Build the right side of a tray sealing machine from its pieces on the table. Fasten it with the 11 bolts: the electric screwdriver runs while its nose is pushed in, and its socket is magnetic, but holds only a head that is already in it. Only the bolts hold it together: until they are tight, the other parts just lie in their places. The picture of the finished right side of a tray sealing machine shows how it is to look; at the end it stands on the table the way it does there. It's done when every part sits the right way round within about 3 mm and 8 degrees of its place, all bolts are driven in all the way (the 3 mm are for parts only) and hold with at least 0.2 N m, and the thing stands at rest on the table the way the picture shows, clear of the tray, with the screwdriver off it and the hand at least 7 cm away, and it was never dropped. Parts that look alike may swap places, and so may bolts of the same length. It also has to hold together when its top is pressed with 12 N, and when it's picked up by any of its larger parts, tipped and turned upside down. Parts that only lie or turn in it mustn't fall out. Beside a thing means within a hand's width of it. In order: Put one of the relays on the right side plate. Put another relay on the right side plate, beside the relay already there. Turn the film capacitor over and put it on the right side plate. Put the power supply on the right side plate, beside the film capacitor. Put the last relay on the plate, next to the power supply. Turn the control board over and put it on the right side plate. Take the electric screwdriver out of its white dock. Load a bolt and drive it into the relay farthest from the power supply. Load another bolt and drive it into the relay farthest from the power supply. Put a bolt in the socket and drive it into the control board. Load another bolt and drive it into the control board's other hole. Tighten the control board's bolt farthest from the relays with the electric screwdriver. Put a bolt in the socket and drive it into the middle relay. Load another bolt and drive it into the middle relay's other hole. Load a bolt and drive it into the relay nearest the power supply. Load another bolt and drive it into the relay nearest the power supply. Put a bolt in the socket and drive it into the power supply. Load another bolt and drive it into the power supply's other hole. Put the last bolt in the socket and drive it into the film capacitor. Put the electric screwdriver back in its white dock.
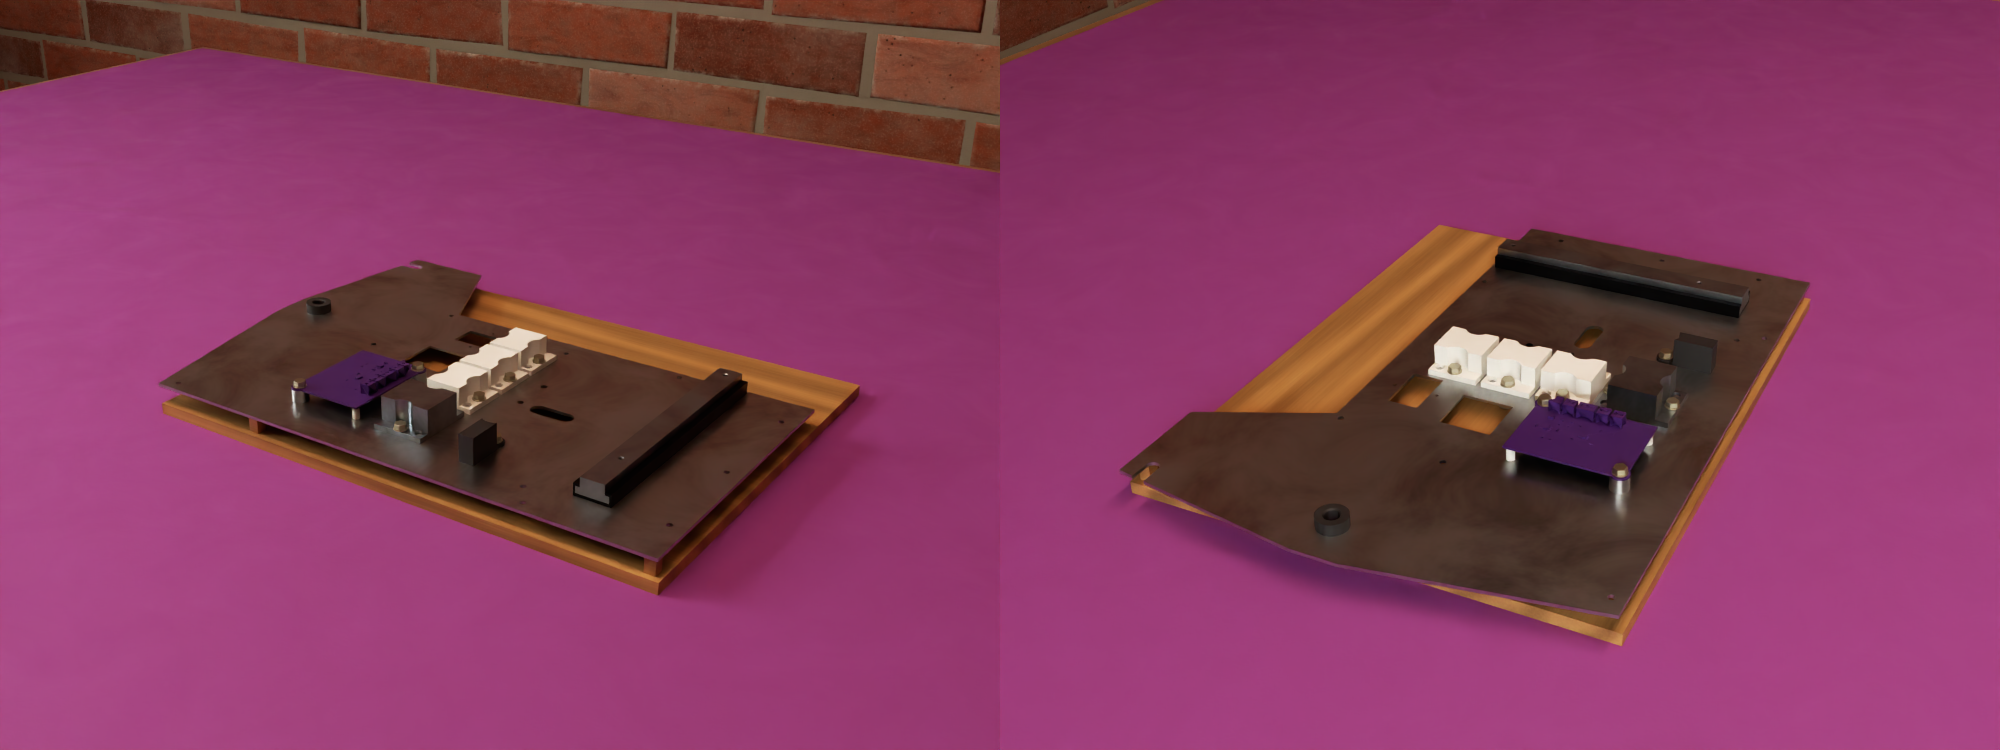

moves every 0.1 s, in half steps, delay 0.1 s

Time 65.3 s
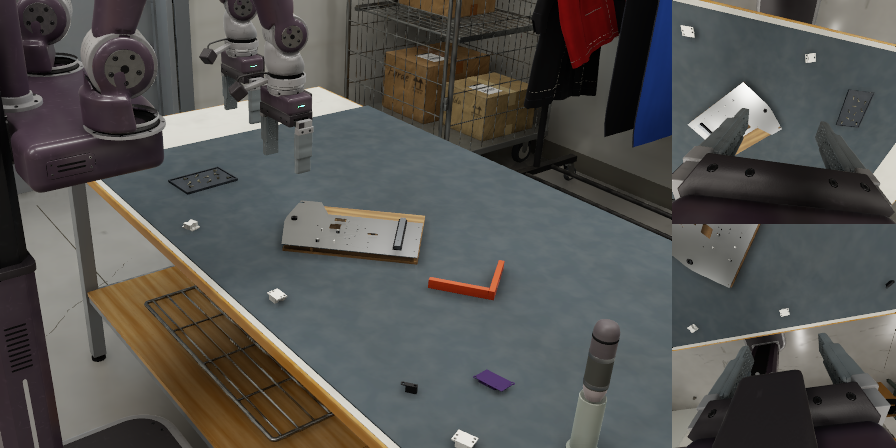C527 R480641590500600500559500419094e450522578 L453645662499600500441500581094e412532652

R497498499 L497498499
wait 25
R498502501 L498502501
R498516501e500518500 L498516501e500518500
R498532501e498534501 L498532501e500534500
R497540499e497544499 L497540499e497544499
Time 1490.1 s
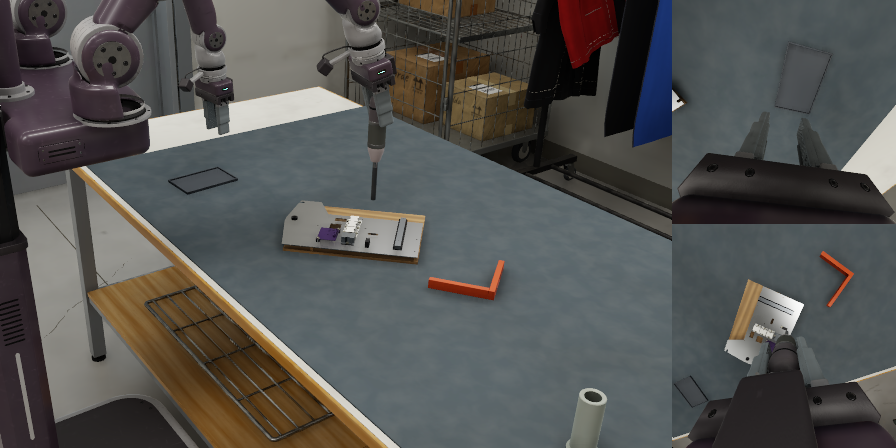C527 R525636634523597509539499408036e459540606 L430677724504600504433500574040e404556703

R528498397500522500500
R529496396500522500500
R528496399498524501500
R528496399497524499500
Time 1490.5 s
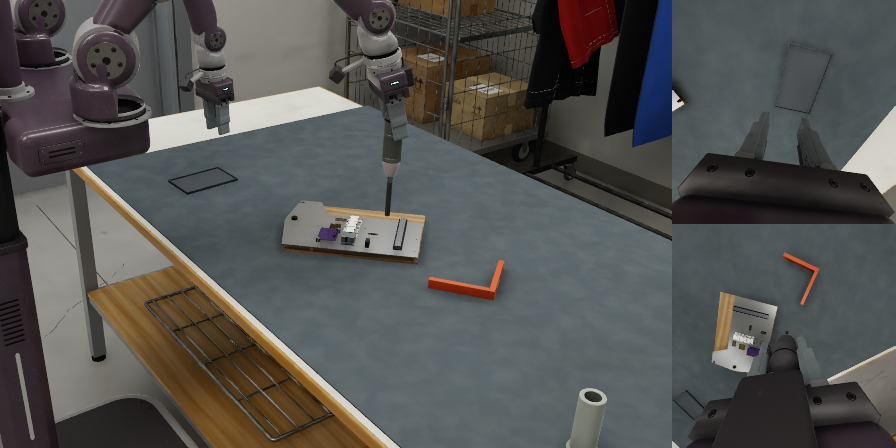C527 R532636611524597505524500403036e462540596 L430677724504600504433500574040e404556703

R528494399499522498500
R528492399499522498500
R528494397499522498500
R528494393499522498500
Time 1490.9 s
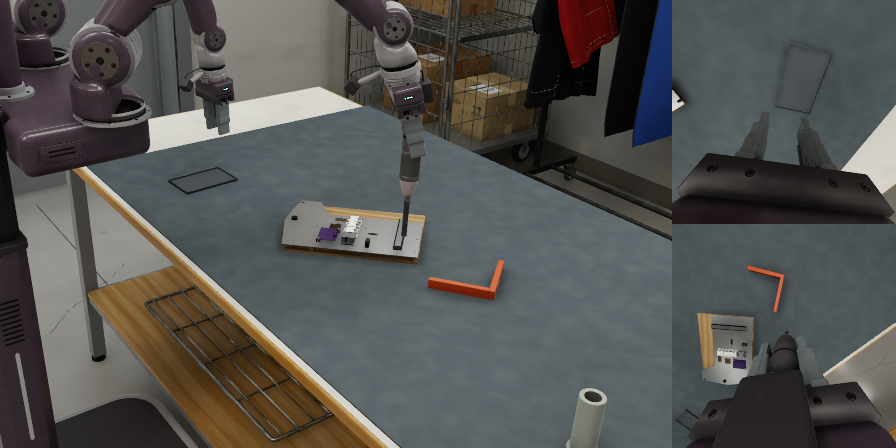C527 R540635586524597500505499400036e467543584 L430677724504600504433500574040e404556703

R529496394499522498500
R529496401499522498500
R524496414499520498500
R518496428498516496500
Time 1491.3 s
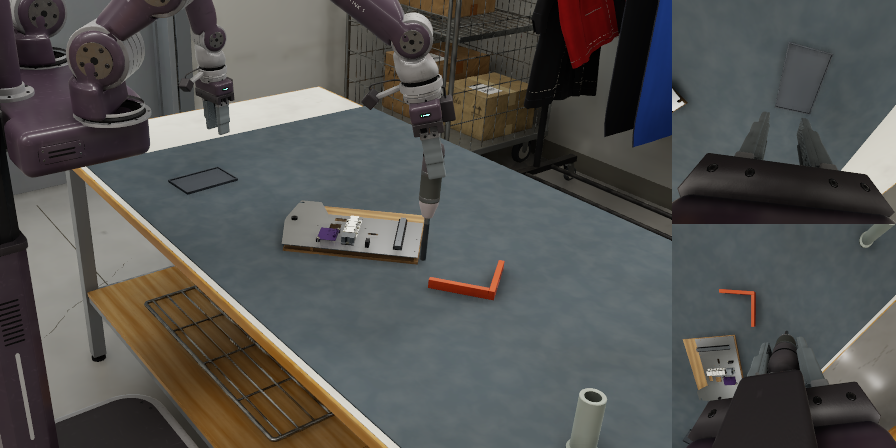C527 R546635566524597497490499400036e470548576 L430677724504600504433500574040e404556703

R512496448498512496500
R505494467499508498500
R500494485
hold
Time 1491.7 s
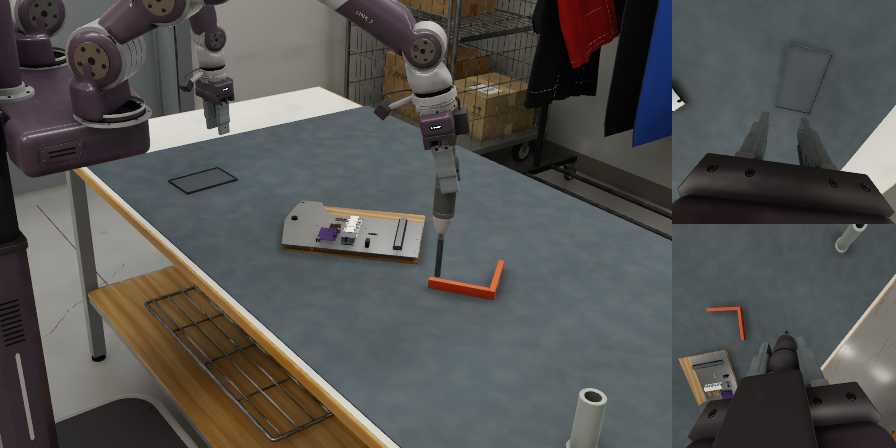C527 R549636554525597494481499402036e472552570 L430677724504600504433499574040e404556704

hold
hold
R496494502500502500500
hold
B500496500
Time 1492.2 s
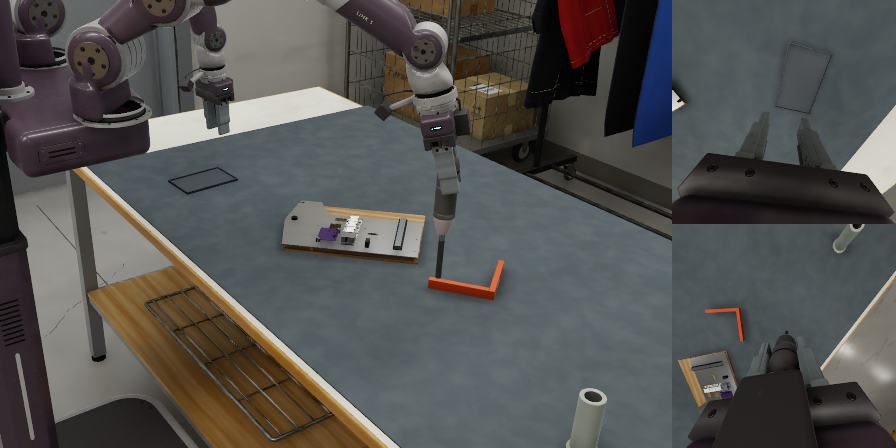C527 R549636554525597494480499402036e472552570 L430677724504600504433499574040e404556703

B500488500
B500478500
R501500493 B499468500
B499459500
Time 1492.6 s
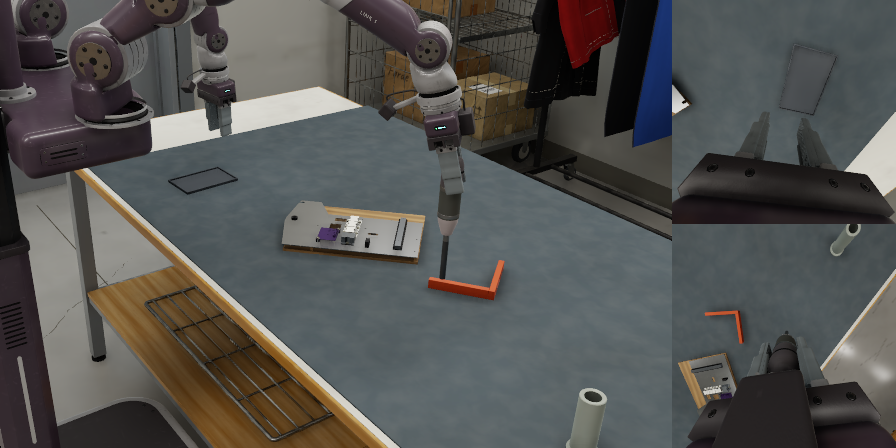C527 R551635551525597493480498402036e475552566 L433677721504600504433500574040e407556699

B499452500
B499446500
B499441500
B499438500
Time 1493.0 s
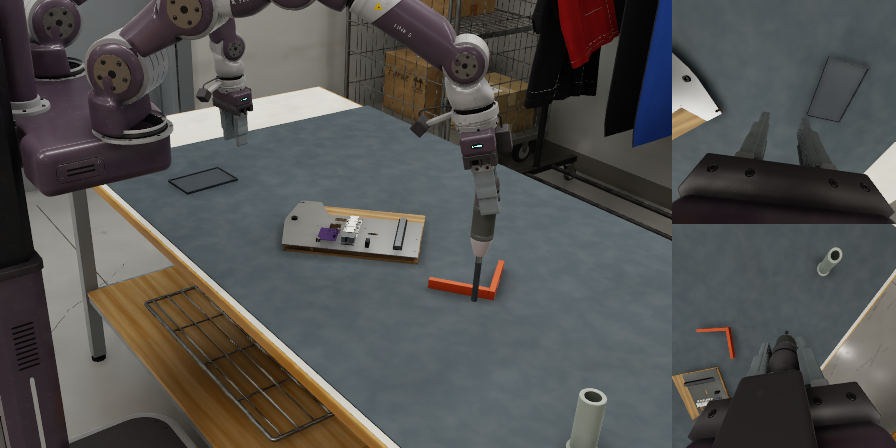C527 R564636533525597494480499402036e487552549 L445677703504600504433500574040e419556683

B499437500
B499437500
B499438500
B499442500
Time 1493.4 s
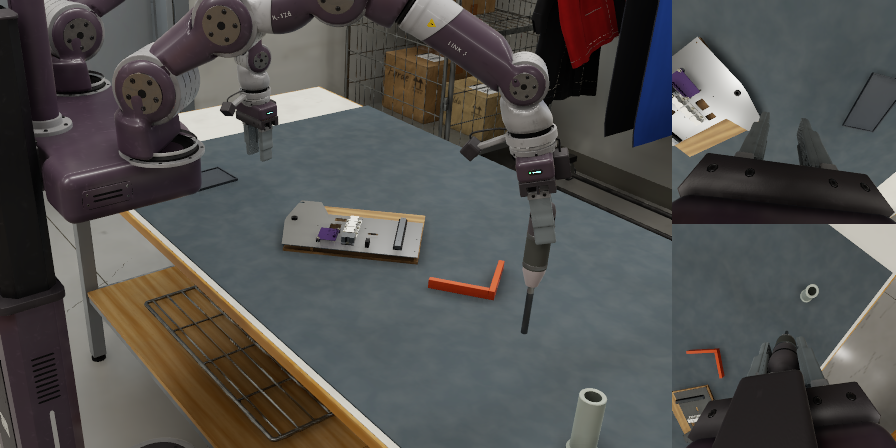C527 R580636510525597494480499402036e503552527 L461677680504600505433499574040e435556660

B499448500
B499454500
B499462500
B500471500
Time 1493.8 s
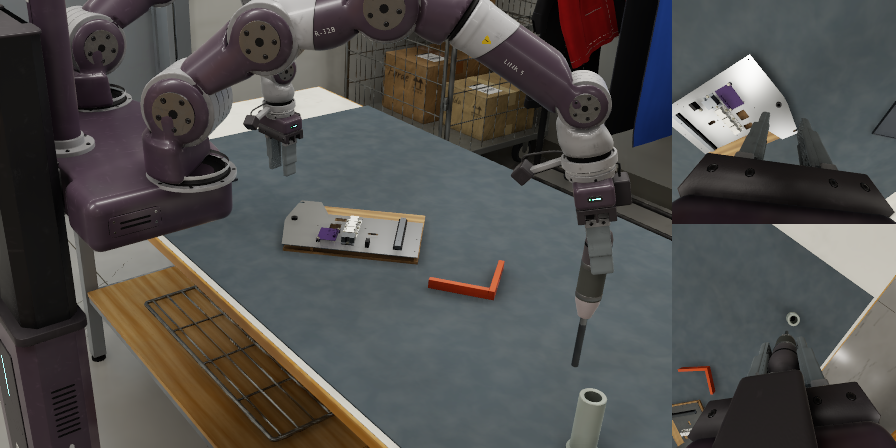C527 R594636491525597494480499402036e517552508 L475677661504600505433499574040e449556641

B500481500
B500491500
hold
hold
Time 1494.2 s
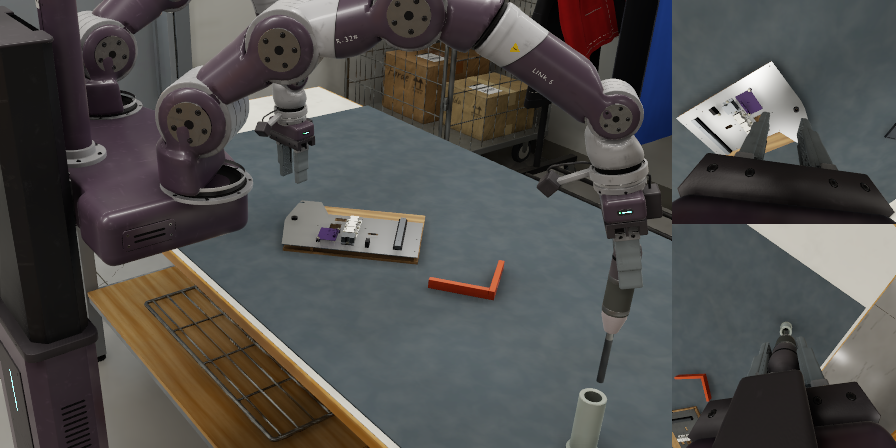C527 R599636484525597494480499402036e522551500 L480677654504600505433499574040e454556634

hold
hold
hold
hold
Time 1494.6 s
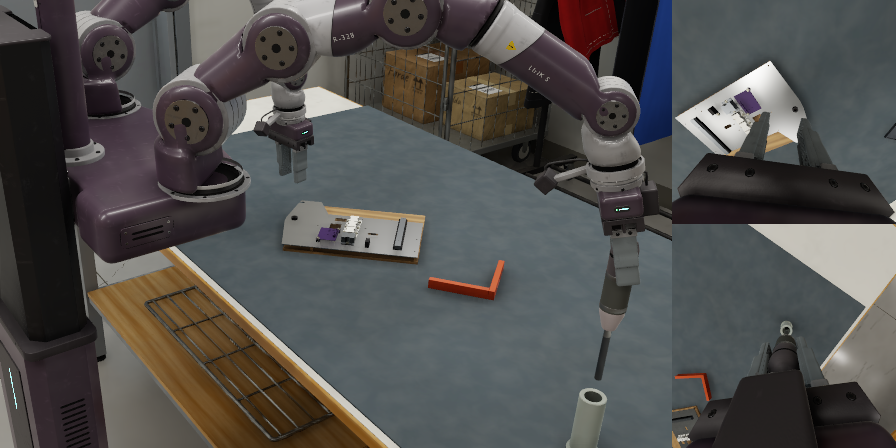C527 R599636484525597494480499402036e522552500 L480677655504600504433500574040e454556634

hold
hold
hold
hold
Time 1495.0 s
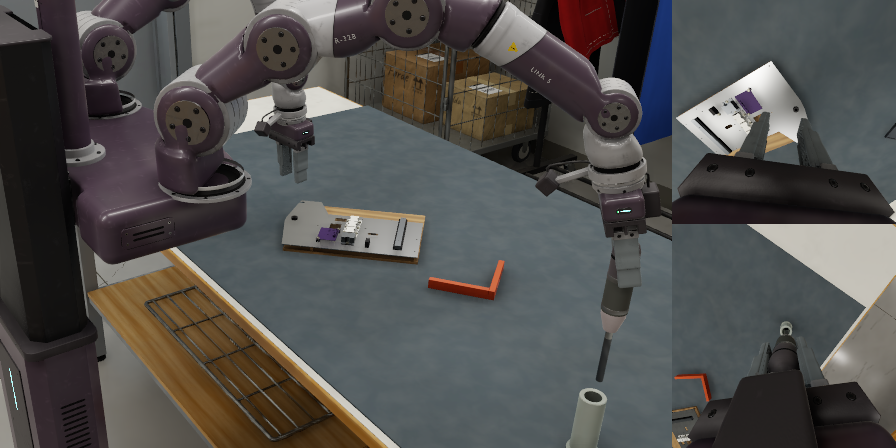C527 R599636484525597494480499402036e522552500 L480677654504600504433500574040e454556634

hold
hold
hold
hold
